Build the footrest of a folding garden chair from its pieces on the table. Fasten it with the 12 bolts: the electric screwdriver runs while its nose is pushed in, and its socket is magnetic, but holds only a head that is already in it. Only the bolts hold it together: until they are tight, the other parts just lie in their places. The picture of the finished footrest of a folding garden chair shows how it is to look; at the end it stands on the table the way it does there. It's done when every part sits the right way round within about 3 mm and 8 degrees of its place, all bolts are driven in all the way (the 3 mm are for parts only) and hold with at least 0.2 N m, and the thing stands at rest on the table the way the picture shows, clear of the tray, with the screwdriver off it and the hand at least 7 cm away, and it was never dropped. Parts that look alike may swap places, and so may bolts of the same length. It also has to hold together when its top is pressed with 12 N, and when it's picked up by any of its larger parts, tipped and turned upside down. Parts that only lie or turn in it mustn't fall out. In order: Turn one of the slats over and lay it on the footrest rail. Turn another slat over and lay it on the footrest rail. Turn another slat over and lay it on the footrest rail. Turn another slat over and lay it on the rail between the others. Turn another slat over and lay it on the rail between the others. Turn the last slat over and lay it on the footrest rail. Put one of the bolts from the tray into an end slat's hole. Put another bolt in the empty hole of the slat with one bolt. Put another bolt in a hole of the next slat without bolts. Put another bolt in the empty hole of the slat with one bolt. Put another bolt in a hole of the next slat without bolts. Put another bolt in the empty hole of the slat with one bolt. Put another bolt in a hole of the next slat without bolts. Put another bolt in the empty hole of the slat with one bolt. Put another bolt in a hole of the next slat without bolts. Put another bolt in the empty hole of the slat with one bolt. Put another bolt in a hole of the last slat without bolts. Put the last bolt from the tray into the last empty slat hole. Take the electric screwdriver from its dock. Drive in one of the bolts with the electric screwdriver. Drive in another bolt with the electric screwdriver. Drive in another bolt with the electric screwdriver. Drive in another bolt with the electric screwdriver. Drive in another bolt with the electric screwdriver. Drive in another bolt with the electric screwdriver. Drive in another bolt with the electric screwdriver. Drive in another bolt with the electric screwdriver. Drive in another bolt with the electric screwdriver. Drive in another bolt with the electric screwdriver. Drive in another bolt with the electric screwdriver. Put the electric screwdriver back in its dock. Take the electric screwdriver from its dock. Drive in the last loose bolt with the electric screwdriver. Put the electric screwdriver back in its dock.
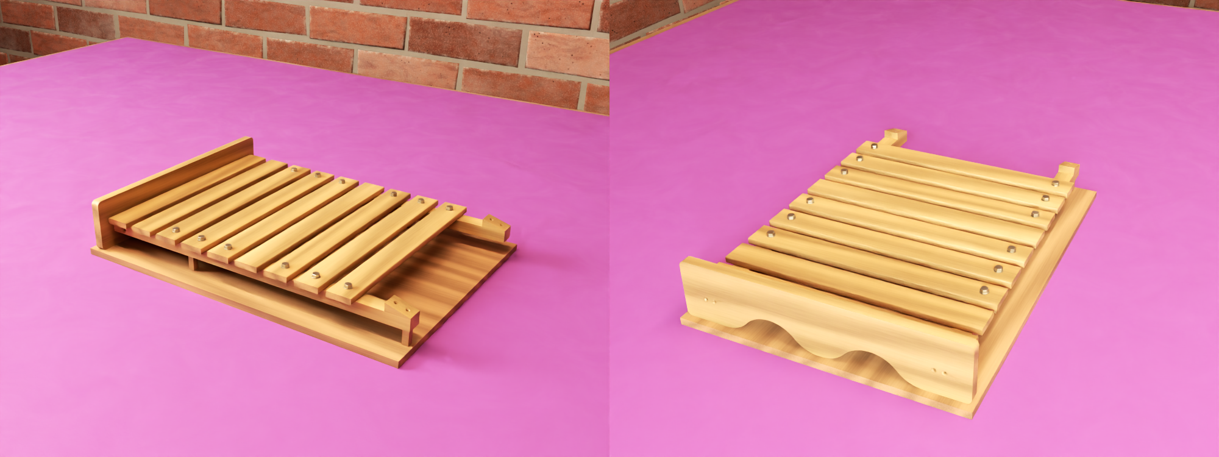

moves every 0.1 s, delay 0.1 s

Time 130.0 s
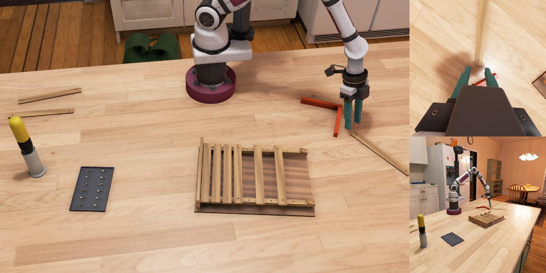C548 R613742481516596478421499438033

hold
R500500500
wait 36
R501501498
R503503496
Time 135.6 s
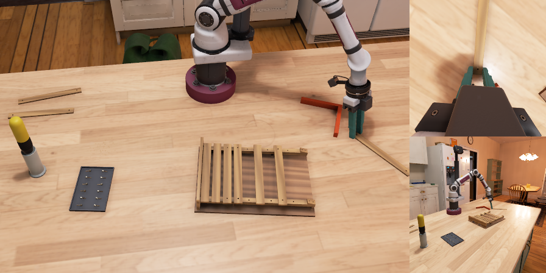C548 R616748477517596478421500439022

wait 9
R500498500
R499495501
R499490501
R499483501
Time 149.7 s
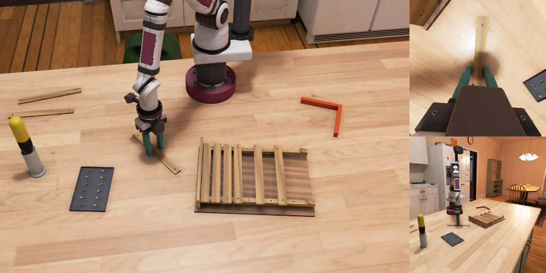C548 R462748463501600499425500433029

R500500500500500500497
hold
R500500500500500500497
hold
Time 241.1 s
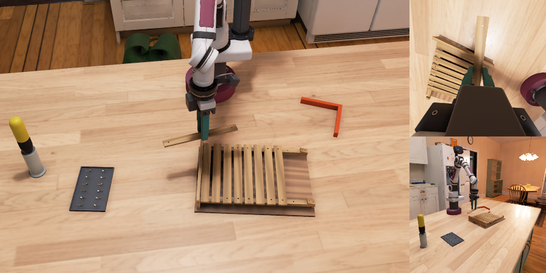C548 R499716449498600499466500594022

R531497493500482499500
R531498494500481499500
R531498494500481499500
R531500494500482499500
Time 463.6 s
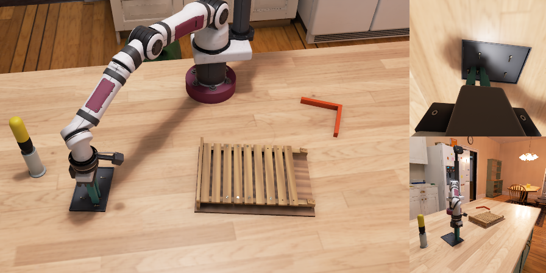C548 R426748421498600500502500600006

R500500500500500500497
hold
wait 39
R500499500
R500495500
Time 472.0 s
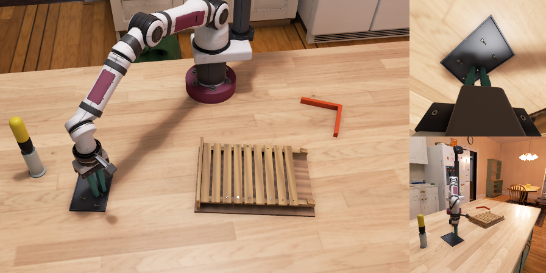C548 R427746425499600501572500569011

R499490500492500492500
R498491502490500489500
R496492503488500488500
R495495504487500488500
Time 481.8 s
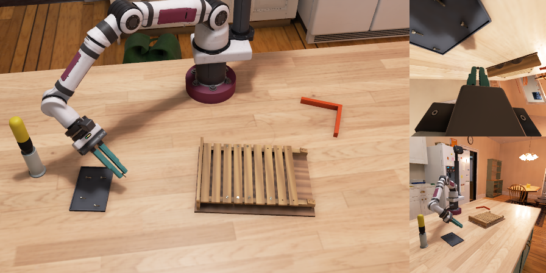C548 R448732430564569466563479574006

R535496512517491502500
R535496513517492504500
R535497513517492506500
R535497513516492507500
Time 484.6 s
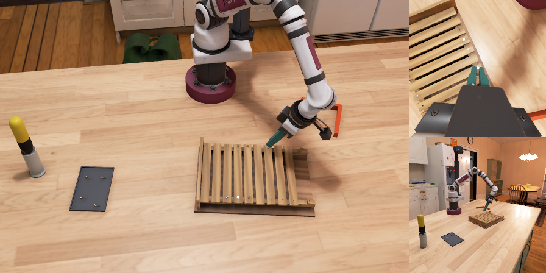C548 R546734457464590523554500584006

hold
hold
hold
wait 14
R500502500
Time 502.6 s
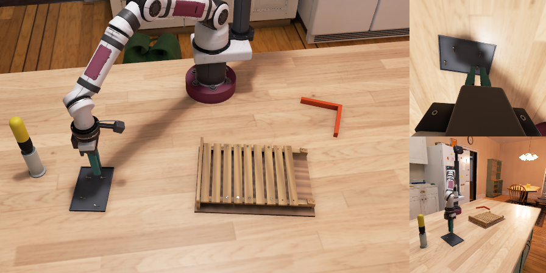C548 R426740438498600500496500600011

R501517500500501500500
R501514500
R501511500
R500507500
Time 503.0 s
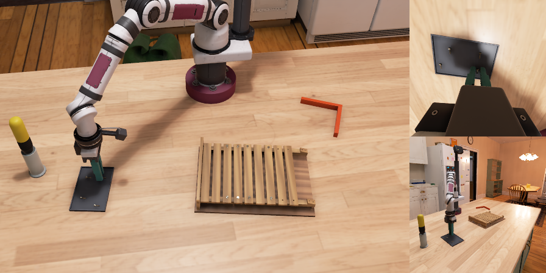C548 R426746438499600500497500600011

R500505500500500500497
hold
hold
R500500500500500500506
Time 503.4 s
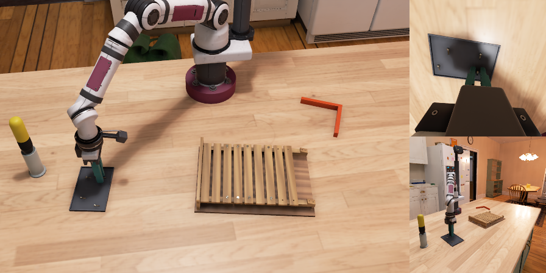C548 R426748438499600500497500600011

hold
R500500500500500500497
hold
hold
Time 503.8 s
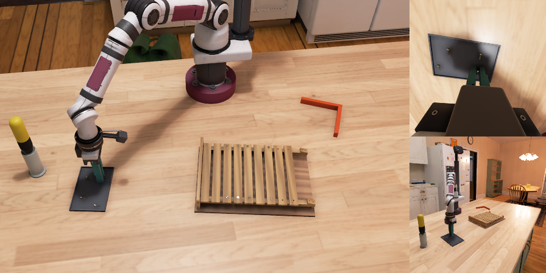C548 R426748438499600500497500600006

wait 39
R500499500
R500496500
R500493500500501500500
R500494500500504500500
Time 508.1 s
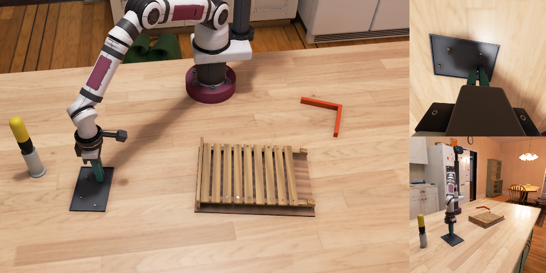C548 R426747438499600500497500600006

R500497500500507500500
R500499500500510500500
R500500500500513500500
R500500500500515500500
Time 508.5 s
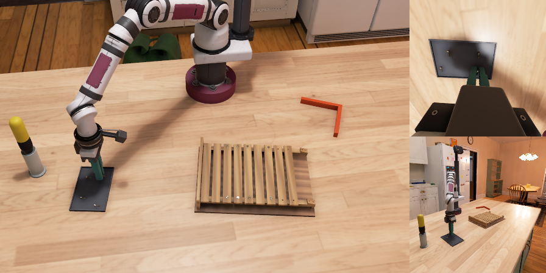C548 R426746438499600500510500600006

R500500500500516500500
R500499501500517500500
R500499501500518500500
R500500500500517500500
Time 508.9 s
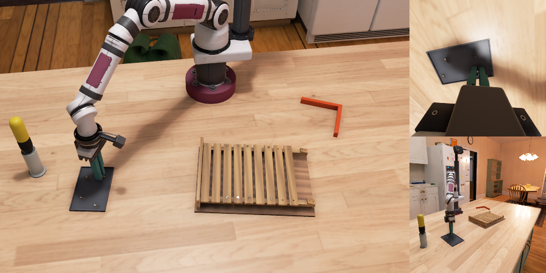C548 R426745438499600501534500594006

R500501500500516500500
R500500500500516500500
R500500500500515500500
R500500500500512500500
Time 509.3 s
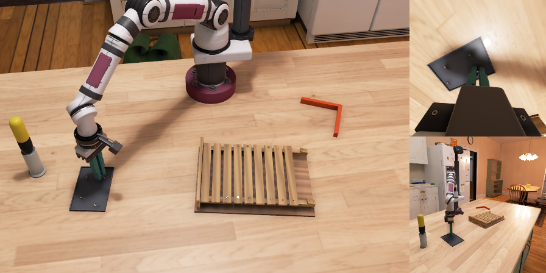C548 R426745438499600501557500582006

R500500500500510500500
R500500500500508500500
R500501500500506500500
R500504500
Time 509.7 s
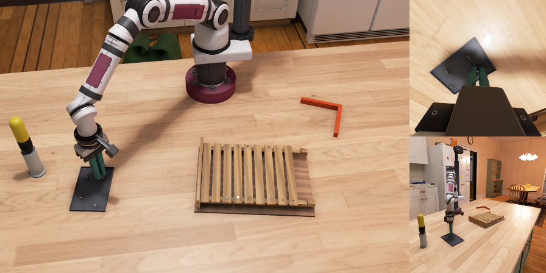C548 R426746438499600501568500573006

R500506500
R500505500
R500504500500500500505
hold
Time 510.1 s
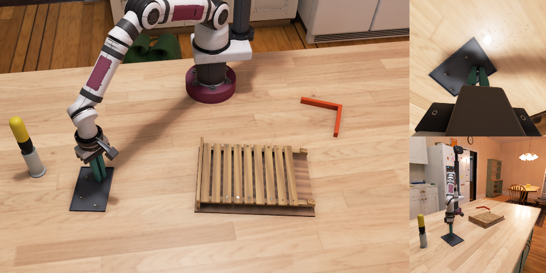C548 R426748438499600501569500572006

hold
hold
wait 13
R501497500
R501493501
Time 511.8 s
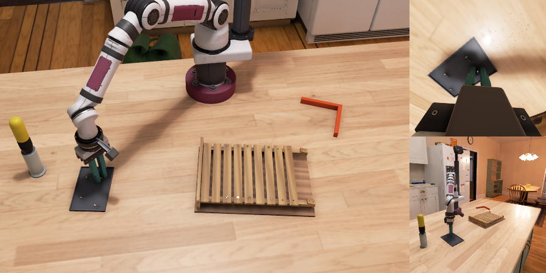C548 R426748438499600501569500572011

R500491500498500498500
R500490500495500495500
R500491500493500492500
R499492501491500490500
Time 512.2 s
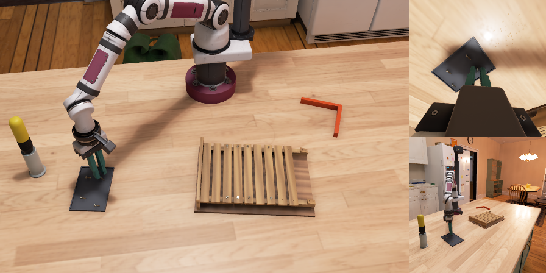C548 R427744438504600496569500572011

R497494502489500489500
R496496503488500488500
R495497504488500487500
R494497505488500487500
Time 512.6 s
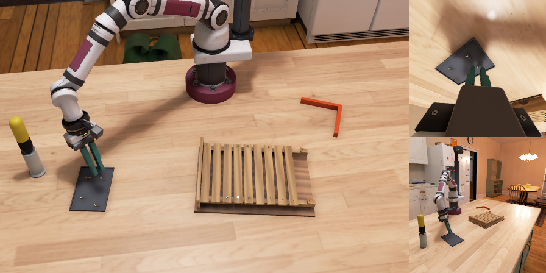C548 R425741439521596480569500572011

R495498505488500487500
R496498504488500487500
R495498504488500488500
R494497504488500488500
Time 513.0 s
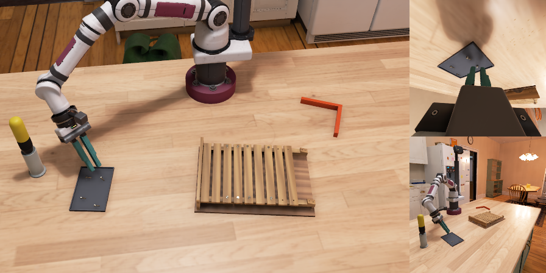C548 R423740441538585463569500572011

R495497504489500488500
R495498504489500489500
R496499504490500490500
R497500503492500491500
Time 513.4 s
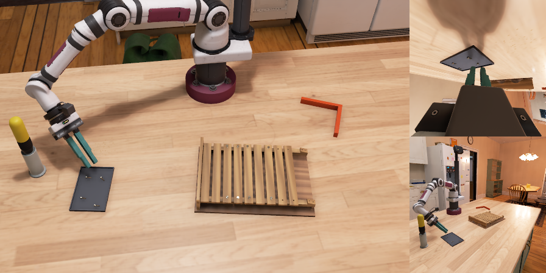C548 R421739443552570450569501572011

R499503502494500493500
R500504501495501495500
R501505499496501497500
R502505498498500498500
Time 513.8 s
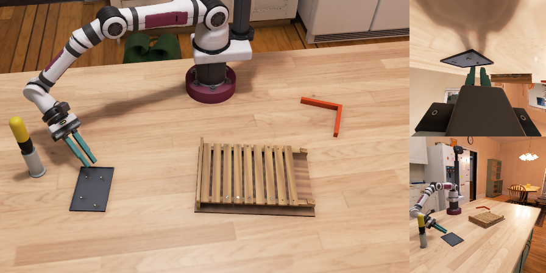C548 R421740444557560444569501572011

hold
R500501499
hold
hold
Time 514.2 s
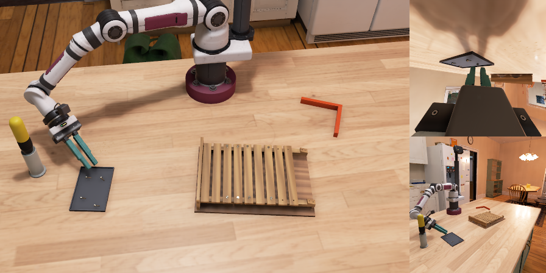C548 R421741443558558443569501572011

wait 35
R502501498
R506502495500501500500
R510503491
R513506487500502500500
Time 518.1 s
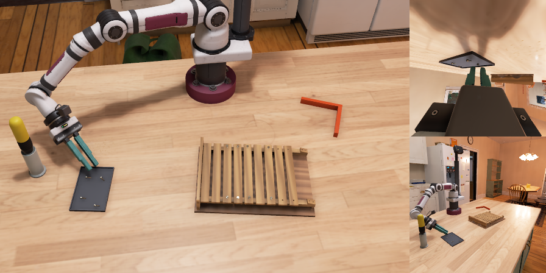C548 R422742442558558443570501572011

R512507488
R509507492
R505507496
R503506498500500500497
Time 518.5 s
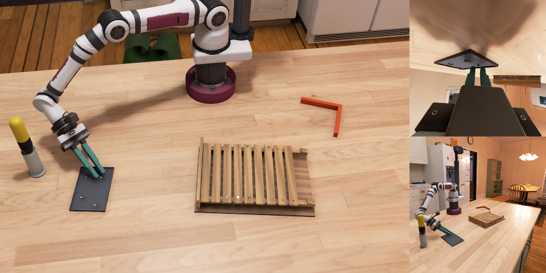C548 R427744437557558442571501571011

hold
hold
R500500500500500500497
hold
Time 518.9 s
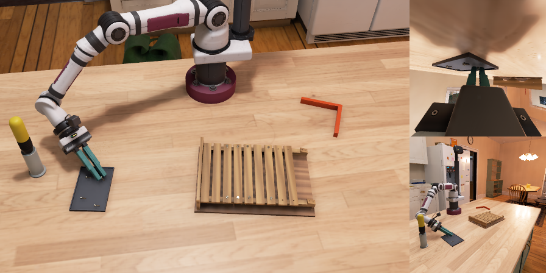C548 R428746436557558442571501571007

hold
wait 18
R500499500
R500496500
R501490500
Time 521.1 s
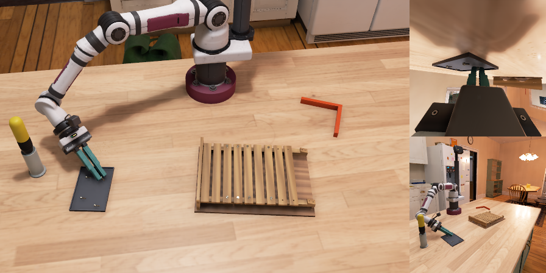C548 R428746436557558442571501571006

R504483499501499500500
R509479499503497500500
R517478497505494500500
R525481497506492500500
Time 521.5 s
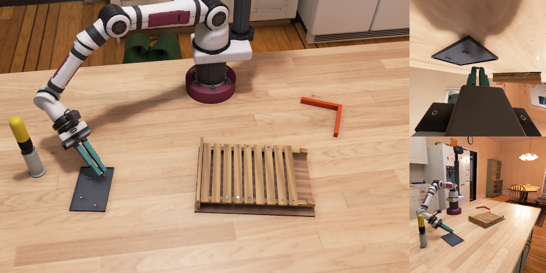C548 R430739436558560444570500572006

R530486497508490501500
R533490498510488502500
R535493498512486502500
R536495498512486503500
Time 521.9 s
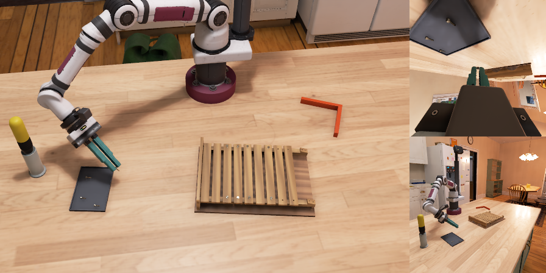C548 R442733435563567460559492580006

R536497497512486504500
R535498497512487506500
R534498497511487507500
R534498497510487508500
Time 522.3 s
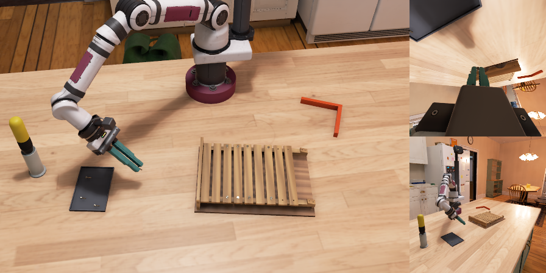C548 R458731434564576486543480588006

R535498497510487509500
R535498497509488509500
R535498497508488510500
R535497496507488511500
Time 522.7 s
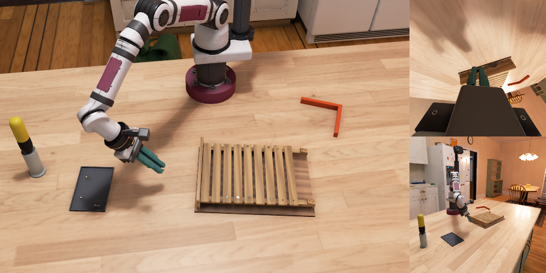C548 R473731432553584510529471591006

R535497495506489512500
R534497494505489513500
R535498494504489514500
R536498493502490514500
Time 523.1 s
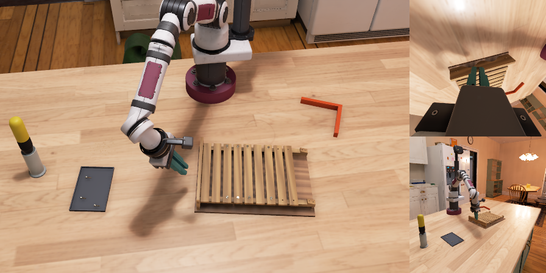C548 R488729430533591526519467592006

R536497492501490514500
R536496491500490514500
R536496491498490514500
R537496491496490514500
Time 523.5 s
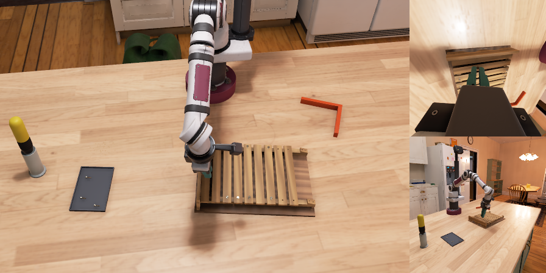C548 R503728426507595532512468594006

R536496491494491514500
R535496491493491514500
R536496490492490513500
R537497489491491512500
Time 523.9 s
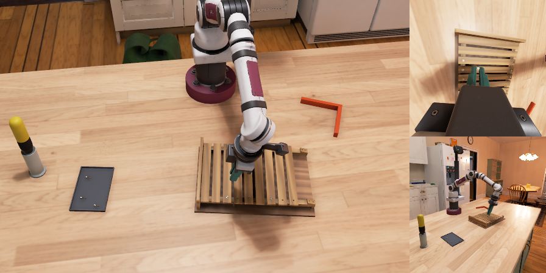C548 R519726422481595524504477597006

R538498489489491511500
R539499489489491509500
R539501489490493507500
R537505490492495505500
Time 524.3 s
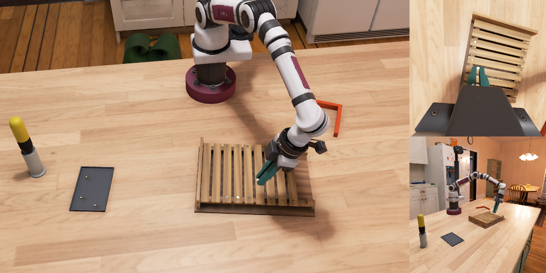C548 R536725417463593506493491599006

R531511492495496503500
R523516494497498501500
R513518496498499500500
R506517498
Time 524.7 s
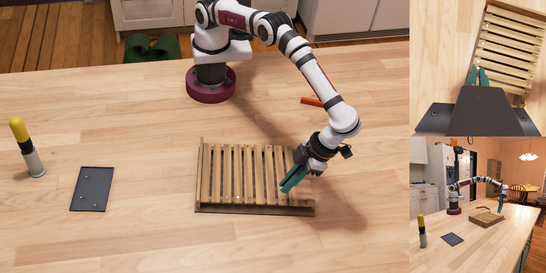C548 R549729413457590496488499599006

R502513499
R500508499
R499504500
hold
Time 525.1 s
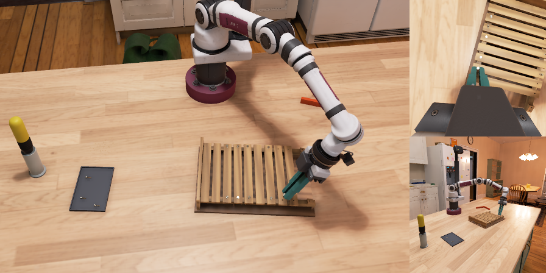C548 R551735413457590495487500599006

hold
hold
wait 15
R500501499
R499503499
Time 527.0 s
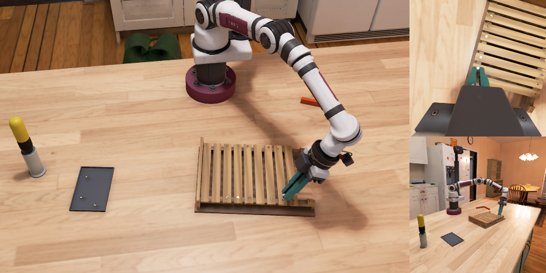C548 R551735413457590495487500599006

R499505499
R500505500
R500503500
hold
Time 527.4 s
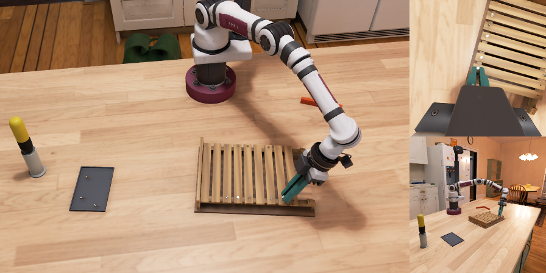C548 R550737413457590495487500599006

hold
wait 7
R500500501
hold
hold
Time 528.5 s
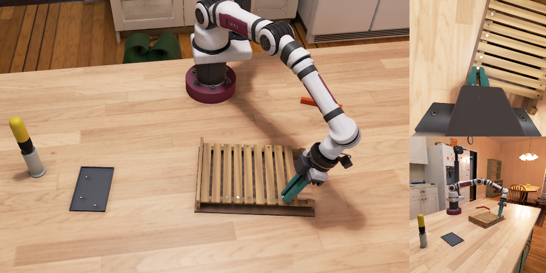C548 R550737413457590495487500599006

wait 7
R500502500
R500504500
hold
hold
